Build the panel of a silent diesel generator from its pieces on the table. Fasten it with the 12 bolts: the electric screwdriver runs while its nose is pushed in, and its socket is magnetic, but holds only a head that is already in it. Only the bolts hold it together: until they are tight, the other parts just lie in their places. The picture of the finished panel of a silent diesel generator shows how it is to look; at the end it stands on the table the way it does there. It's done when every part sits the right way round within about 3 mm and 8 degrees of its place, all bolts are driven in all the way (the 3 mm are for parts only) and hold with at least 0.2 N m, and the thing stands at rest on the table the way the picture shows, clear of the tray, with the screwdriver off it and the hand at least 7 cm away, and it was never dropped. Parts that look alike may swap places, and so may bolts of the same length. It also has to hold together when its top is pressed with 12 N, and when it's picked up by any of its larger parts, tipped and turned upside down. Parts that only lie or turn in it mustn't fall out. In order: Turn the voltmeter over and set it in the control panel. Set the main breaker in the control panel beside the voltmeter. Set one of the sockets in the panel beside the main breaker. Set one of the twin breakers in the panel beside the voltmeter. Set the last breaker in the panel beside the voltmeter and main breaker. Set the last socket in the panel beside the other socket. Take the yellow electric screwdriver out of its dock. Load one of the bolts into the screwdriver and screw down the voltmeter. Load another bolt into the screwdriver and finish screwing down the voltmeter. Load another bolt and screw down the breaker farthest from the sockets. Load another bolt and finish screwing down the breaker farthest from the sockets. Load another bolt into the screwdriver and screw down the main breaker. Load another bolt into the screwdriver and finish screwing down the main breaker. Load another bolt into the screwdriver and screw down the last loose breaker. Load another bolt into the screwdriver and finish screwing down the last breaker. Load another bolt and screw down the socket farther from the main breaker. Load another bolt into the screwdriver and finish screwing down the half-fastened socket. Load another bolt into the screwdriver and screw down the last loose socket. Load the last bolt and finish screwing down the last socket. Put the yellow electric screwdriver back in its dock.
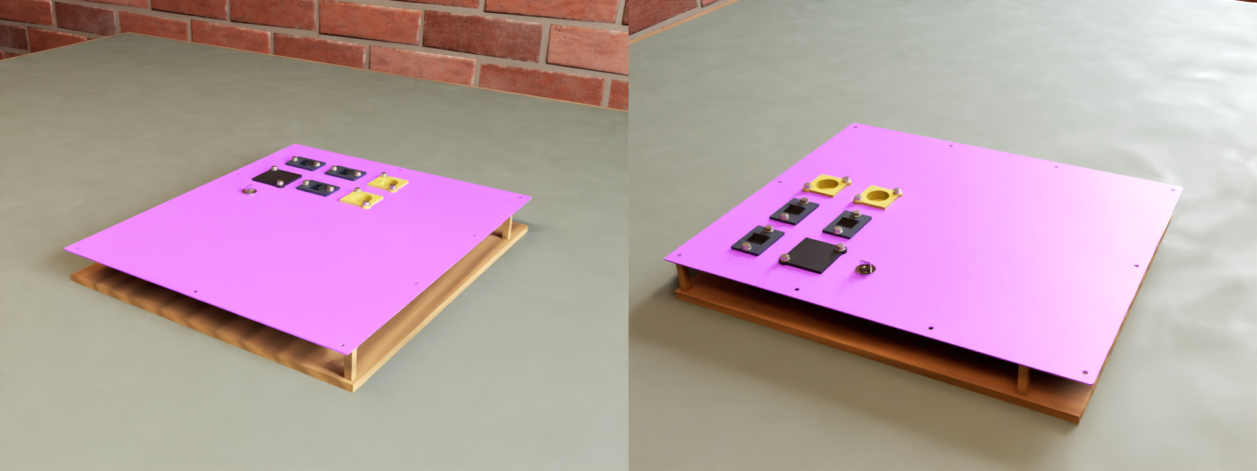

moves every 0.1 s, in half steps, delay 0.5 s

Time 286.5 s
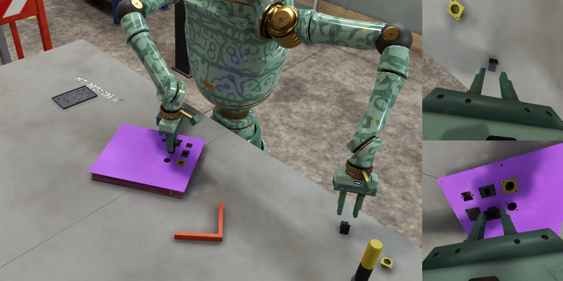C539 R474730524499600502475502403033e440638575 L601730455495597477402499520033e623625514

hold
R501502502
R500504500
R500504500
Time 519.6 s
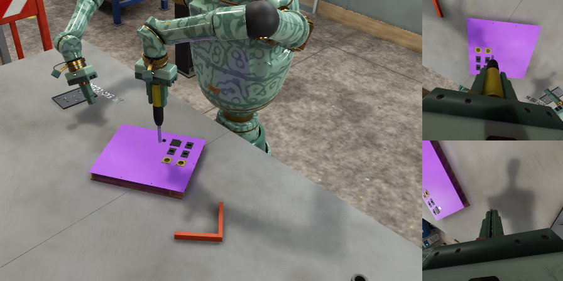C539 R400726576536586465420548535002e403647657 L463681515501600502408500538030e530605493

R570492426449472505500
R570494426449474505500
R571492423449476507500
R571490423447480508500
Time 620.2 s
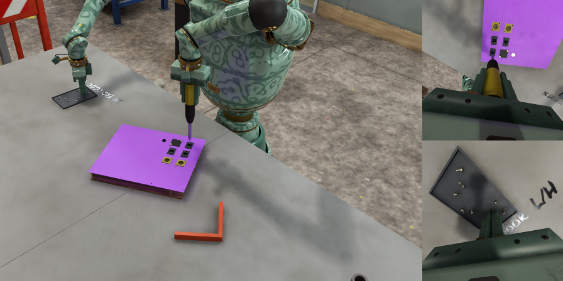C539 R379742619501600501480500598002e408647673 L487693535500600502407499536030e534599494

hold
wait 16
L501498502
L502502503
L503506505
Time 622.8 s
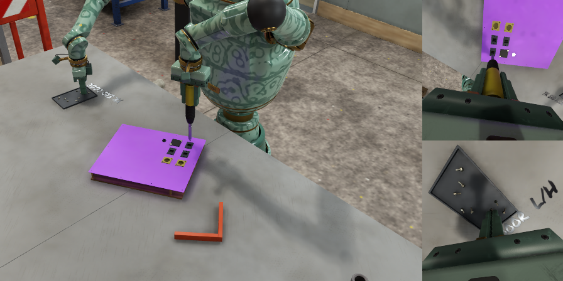C539 R379742619501600501480500598002e408647673 L488694536500600502407499536030e533600494

L502498499
hold
hold
L501498502
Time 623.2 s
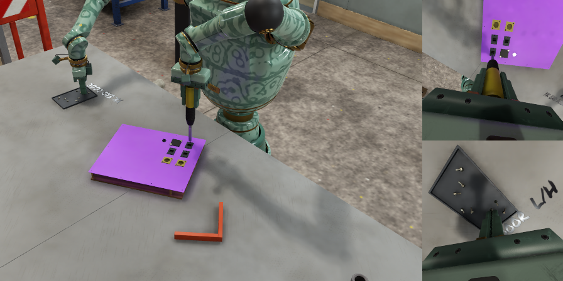C539 R379742619501600501480500598002e408647673 L488696536500600502407499536030e532601494

hold
hold
hold
hold
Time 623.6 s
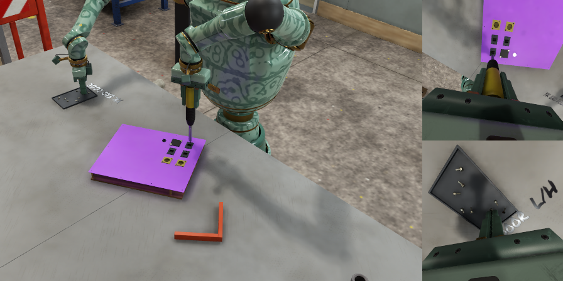C539 R379742619501600501480500598002e408647673 L488696536500600502407499536030e532601494

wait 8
L500498500
L498498501
L498500501
L499500498
L501498497
L502498499
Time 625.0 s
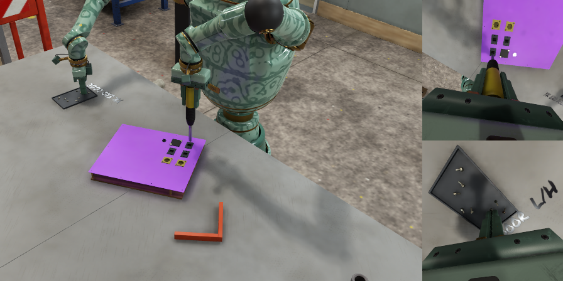C539 R379742619501600501480500598002e408647673 L488696536500600502407499536030e532601494

L504498502
hold
L501498502
L498500501
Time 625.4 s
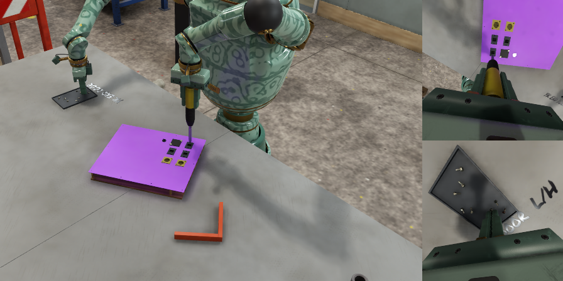C539 R379742619501600501480500598002e408647673 L487696536501600502407500536030e532601494

hold
hold
hold
Le499486510
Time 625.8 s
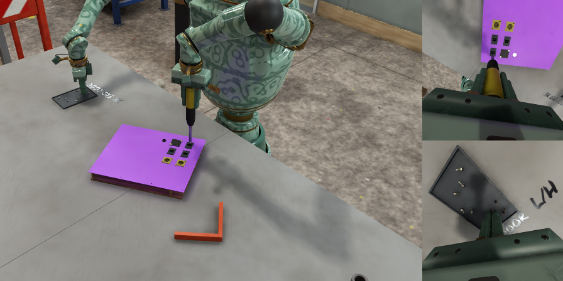C539 R379742619501600501480500598002e408647673 L488697536500600502407499536030e532601494

hold
hold
hold
hold
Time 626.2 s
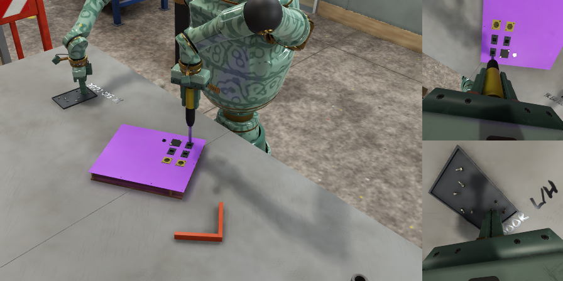C539 R379742619501600501480500598002e408647673 L488697536500600502407500536030e531601494

hold
hold
hold
hold
L501500502
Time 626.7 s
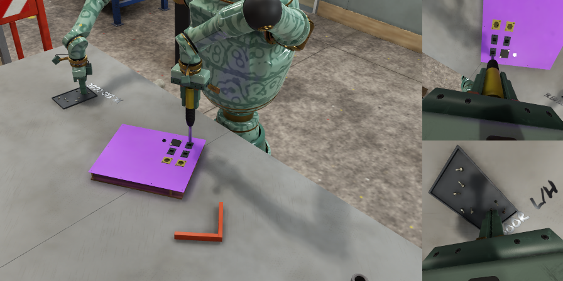C539 R379742619501600501480500598002e409647673 L488697536500600502407500536030e531600496

L501504502
L500508500
L500510500
L500510500
hold
L500506500
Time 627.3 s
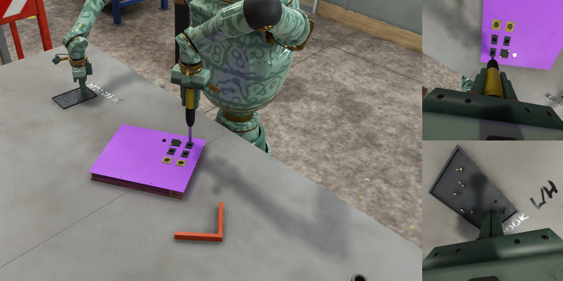C539 R379742619501600501480500598002e408647673 L488697536500600502407500536030e531600496

L500508500
hold
hold
L500510500
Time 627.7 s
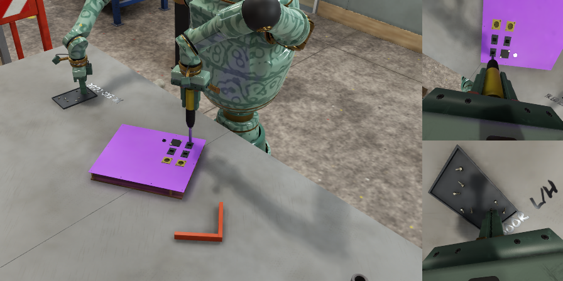C539 R379742619501600501480500598002e408647673 L488698536500600501407500536030e530600496

hold
hold
hold
hold
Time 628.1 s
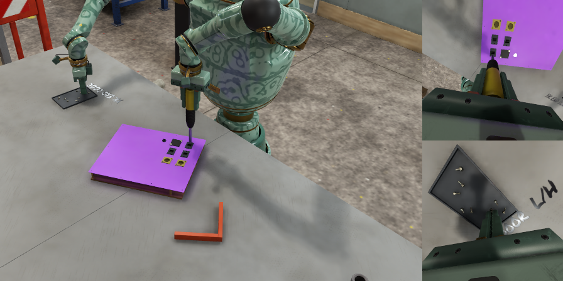C539 R379742620501600501480500598002e408647673 L488698536501600501407500536030e530600496

hold
hold
hold
L502510499
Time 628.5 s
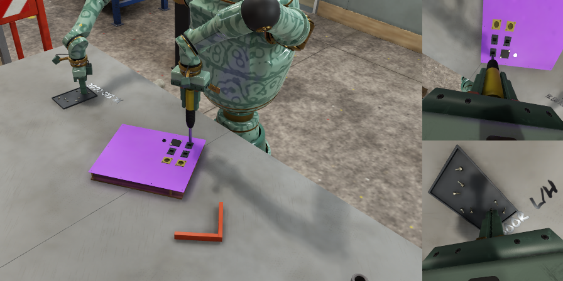C539 R379742620501600501480500598002e408647673 L488698536501600501407500536030e530601496

hold
hold
L500510500501500502500
hold
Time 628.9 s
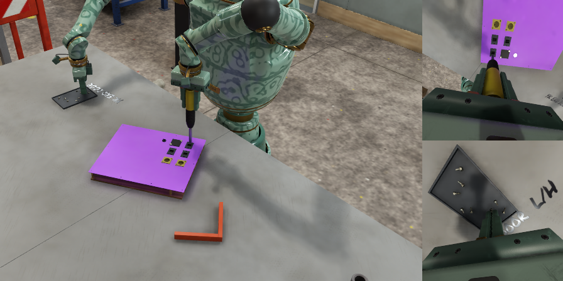C539 R379742620501600501480500598002e408647673 L488699536501600501407500536030e530601496

hold
hold
hold
hold
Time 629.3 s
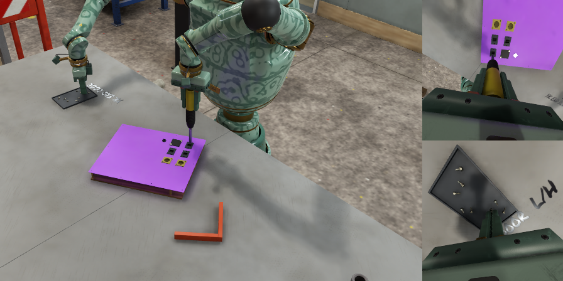C539 R379742620501600501480500598002e408647673 L488699536500600501407500536030e530601495

hold
L500510500
hold
hold
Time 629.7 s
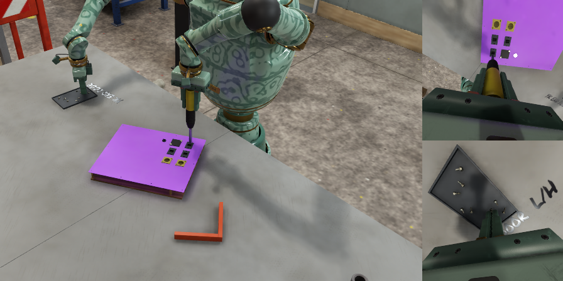C539 R379742620501600501480500598002e408647673 L488699536500600501407500536030e530601495

hold
hold
L500510500
hold
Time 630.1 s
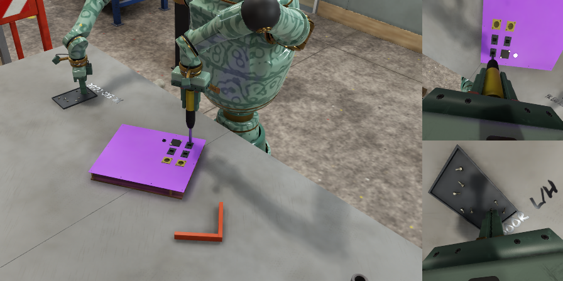C539 R379742619501600501480500598002e408647673 L488699536500600501407500536030e530601495

hold
hold
hold
L500510500
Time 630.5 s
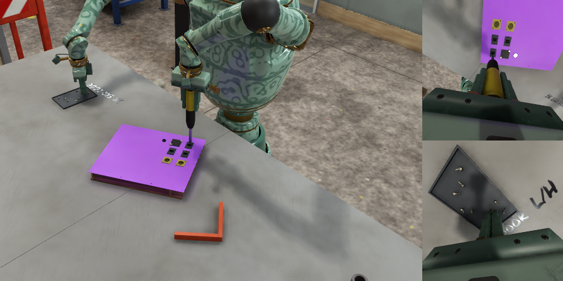C539 R379742619501600501480500598002e408647673 L488699536500600501407500536030e530601495

hold
hold
hold
hold
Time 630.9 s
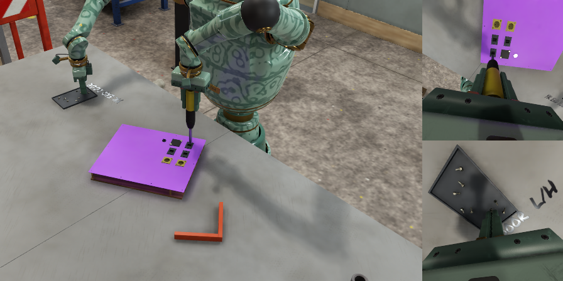C539 R379742619501600501480500598002e408647673 L488699536500600501406500535030e530601496

hold
hold
Le483470531
hold
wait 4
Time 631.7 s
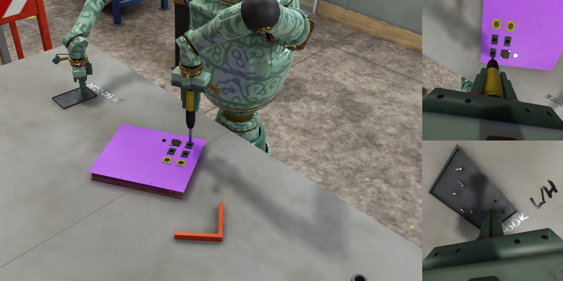C539 R379742620501600501480500598002e408647673 L488699536500600501407500536030e530601495

hold
hold
hold
hold
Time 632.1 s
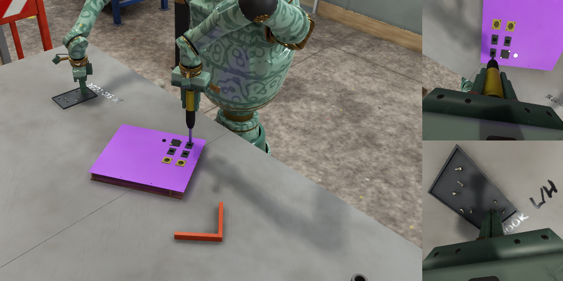C539 R379742620501600501480500598002e408647673 L488699536500600501407500536030e528596500

hold
hold
hold
hold
hold
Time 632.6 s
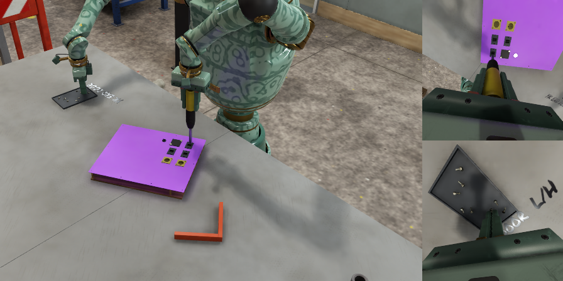C539 R379742620501600501480500598002e408647673 L488699536500600501407500536030e528596500

hold
hold
hold
hold
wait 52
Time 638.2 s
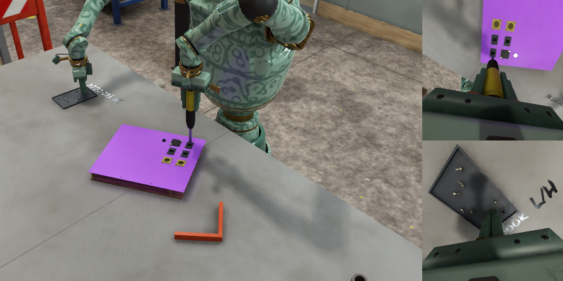C539 R379742620501600501480500598002e408647673 L488699536500600501407500536030e528596500

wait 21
R500496500 L500508500
R500488500 L500500500
R502476499 L500486500
R505460497499498498500 L500470500
R508450490496494498500 L500458500
R515452482495488496500 L495456496
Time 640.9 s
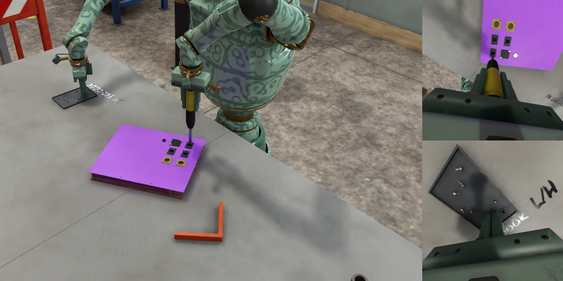C539 R379742620501600501480500598002e408647673 L488699536500600501407500536030e528596500

R524462467490480492500 L486464488
R539474444483468487500 L473470474
R555484428476456484500 L461474463
R561492419471450482500 L457480458500502500500
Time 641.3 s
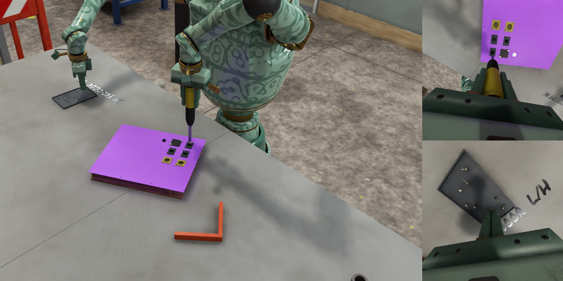C539 R380735619501600500479501598002e409645675 L487695536500600502407499536030e530594500

R563494414467448484500 L452484459
R564496413464448487500 L449484458e490532483
R566496412461450489500 L451482457
R567496413460452491500e488518465 L453484453
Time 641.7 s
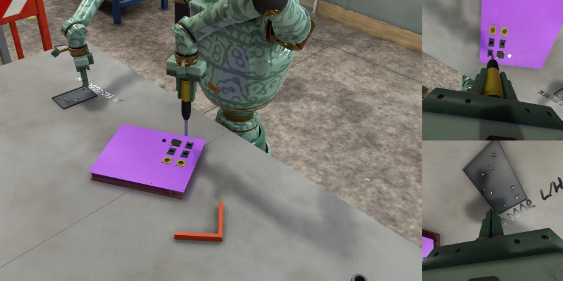C539 R387728610509599491461512591002e410643676 L483687532500600502407499536030e534592499

R565494414456452493500 L454484455
R566494412453454495500 L459486462498502501500e483528491
R568496411452458498500 L464488468
R568494411452460501500 L475492478e489522493
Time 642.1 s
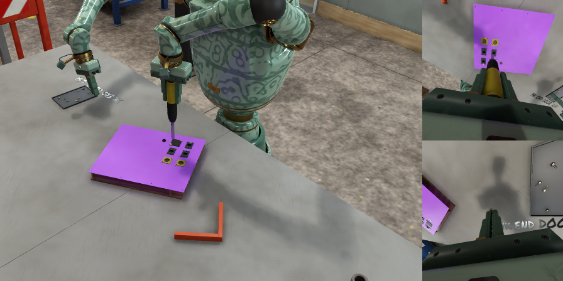C539 R400727591527593475433537564002e407646669 L473684523500600502407500537030e533596496

R567492413450462502500 L486494488
R564492415446464504500 L494496494
R561492415445466505500
R560492413443470506500
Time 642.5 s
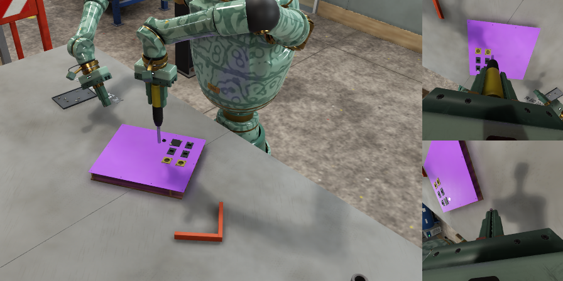C539 R415725572542581459419554523002e405651661 L463681513500600502407500538030e530602495

R563492414442472509500 L501498502
R562490416441476510500
R560490417441478510500
R558492421443482510500
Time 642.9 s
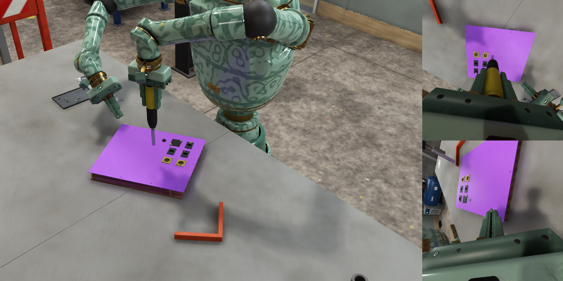C539 R427724556553566447417554483002e405660651 L460680511500600501407499538030e528605494

R555496425448488510500
R550500435460492507500
R545504447475496505500
R539508456488500503500
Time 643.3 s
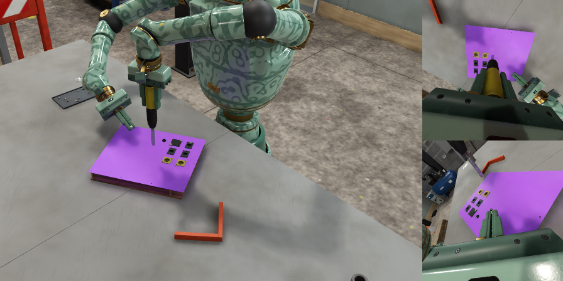C539 R440722537563544437423533446002e410674640 L460681511500600501407499538030e528605494

R535512465
R525508476
R515504486
R508500493
